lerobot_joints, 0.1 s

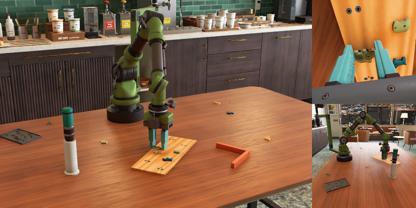R joints 30 37 -28 103 9 55 13, 264 -337 36, 0 1 -100, 99 -12 0, 34. Camera 664 -1599 605, -29 91 -30, 95 31 0
{"j1.pos": 30.2, "j2.pos": 36.9, "j3.pos": -28.3, "j4.pos": 102.5, "j5.pos": 8.5, "j6.pos": 54.8, "j7.pos": 12.6, "grip.pos": 36}

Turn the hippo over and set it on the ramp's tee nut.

{"j1.pos": 30.6, "j2.pos": 37.5, "j3.pos": -28.1, "j4.pos": 102.7, "j5.pos": 9.1, "j6.pos": 53.8, "j7.pos": 12.4, "grip.pos": 32}
